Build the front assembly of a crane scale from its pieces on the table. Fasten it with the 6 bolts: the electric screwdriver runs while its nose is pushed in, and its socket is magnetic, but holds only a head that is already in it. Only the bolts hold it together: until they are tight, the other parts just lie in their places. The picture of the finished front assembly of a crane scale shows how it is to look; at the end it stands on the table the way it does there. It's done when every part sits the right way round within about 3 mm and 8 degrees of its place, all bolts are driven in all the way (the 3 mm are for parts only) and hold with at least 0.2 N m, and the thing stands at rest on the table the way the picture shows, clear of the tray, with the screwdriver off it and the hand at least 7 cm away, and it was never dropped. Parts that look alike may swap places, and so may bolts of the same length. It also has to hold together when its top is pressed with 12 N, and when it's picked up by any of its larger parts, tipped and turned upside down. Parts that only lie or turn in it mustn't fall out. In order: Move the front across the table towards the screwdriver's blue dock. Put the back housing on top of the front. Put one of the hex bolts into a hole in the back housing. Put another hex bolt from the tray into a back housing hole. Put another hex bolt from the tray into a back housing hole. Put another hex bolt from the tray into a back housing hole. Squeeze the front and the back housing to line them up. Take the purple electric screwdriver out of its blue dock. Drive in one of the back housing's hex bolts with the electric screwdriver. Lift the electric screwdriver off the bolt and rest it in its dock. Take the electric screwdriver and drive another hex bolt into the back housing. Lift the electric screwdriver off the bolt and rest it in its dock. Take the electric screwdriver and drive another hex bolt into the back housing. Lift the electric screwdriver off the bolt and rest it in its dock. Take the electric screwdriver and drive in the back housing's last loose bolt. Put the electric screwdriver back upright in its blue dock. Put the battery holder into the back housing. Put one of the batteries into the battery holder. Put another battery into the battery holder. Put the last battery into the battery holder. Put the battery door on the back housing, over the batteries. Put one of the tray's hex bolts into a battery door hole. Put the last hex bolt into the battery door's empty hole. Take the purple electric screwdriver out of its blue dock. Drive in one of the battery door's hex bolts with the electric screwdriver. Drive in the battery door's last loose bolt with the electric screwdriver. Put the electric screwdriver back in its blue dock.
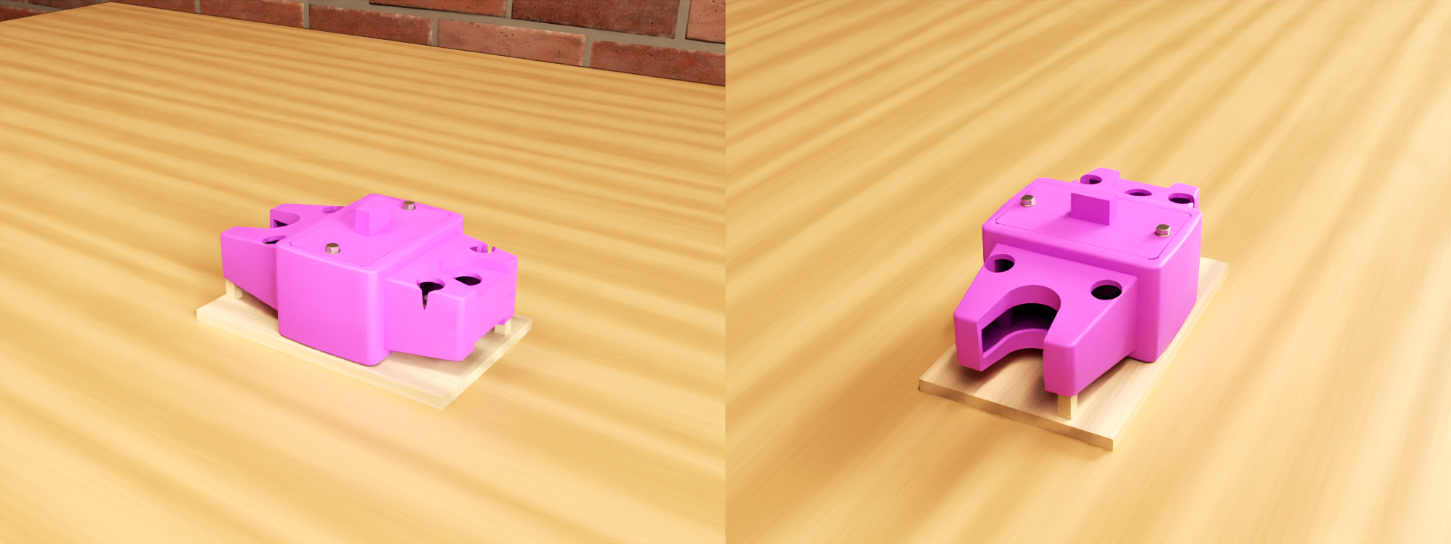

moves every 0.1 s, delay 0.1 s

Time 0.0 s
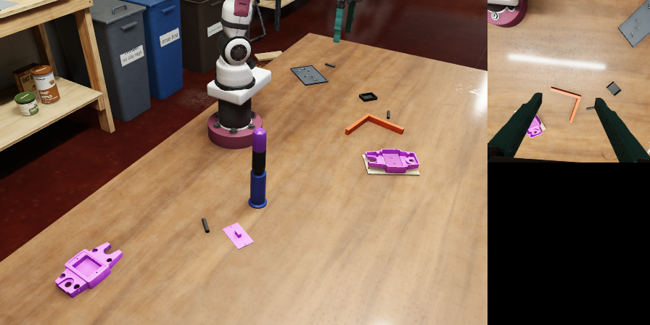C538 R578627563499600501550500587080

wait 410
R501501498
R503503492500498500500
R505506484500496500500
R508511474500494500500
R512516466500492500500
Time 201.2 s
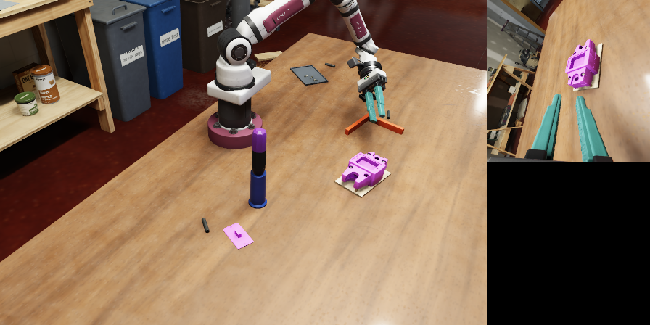C538 R599672519498545411447575539022

R499500519506508485500
R499500520506509485500
R499501521506509485500
R499501521506510486500
R499501521506510486500
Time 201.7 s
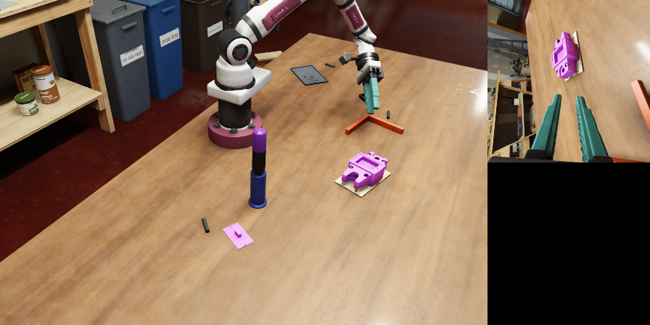C538 R599672530499554416477581553022

R499501521507510486500
R498501522507510486500
R497501522507510487500
R497501523507511487500
R498502523507511487500
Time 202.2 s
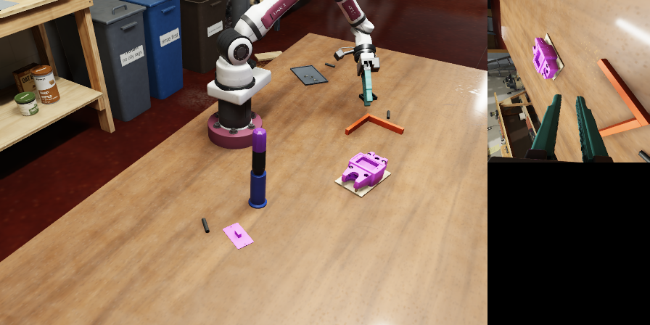C538 R599672542499564423508576564022

R498502523507511487500
R497502523507511487500
R497502524507512488500
R497502524507512488500
R496502525507513488500
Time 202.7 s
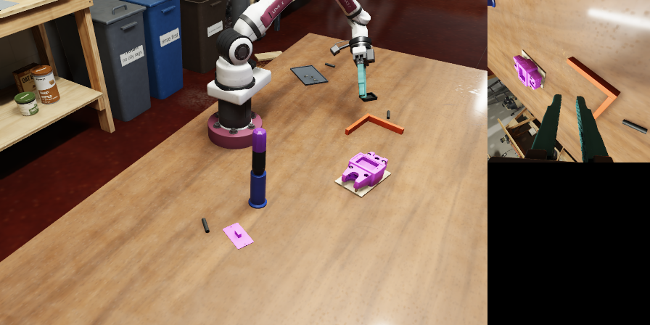C538 R598672555500573432539563567022

R496502525508513489500
R496502525508513489500
R495501525508513489500
R495502525508513490500
R495503526508513491500
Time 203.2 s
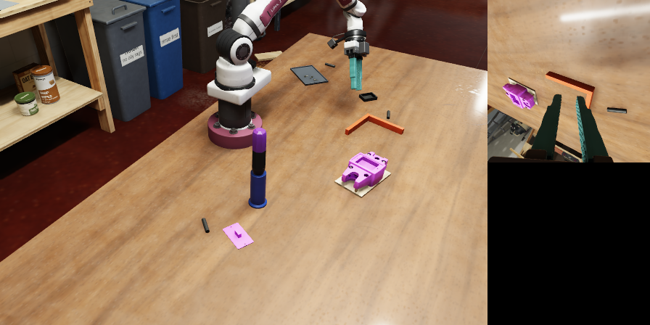C538 R596672568502581442567543561022

R495503527507514491500
R494503527508514491500
R493503527508514491500
R493503527508514492500
R493503527508515492500
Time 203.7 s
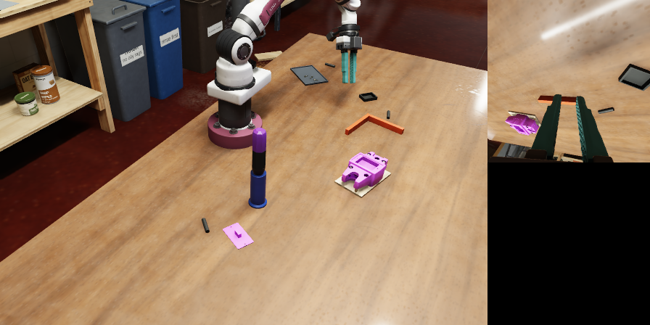C538 R593674581503588452586522546022

R492503527508515493500
R492503528509515493500
R492504528509515494500
R491504528508515494500
R491504528508516494500
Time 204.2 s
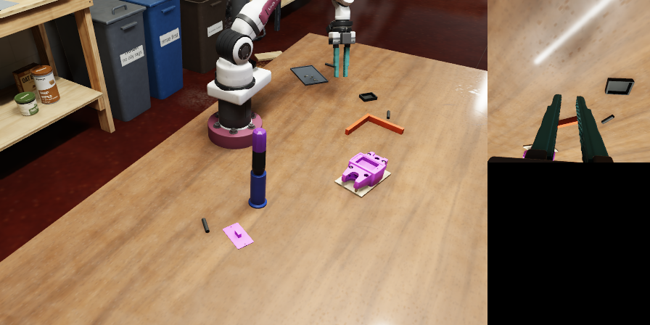C538 R588675597503594465598503519022

R490503529509516495500
R490503529509516496500
R490503528509516496500
R490504529508516496500
R490504529508516497500
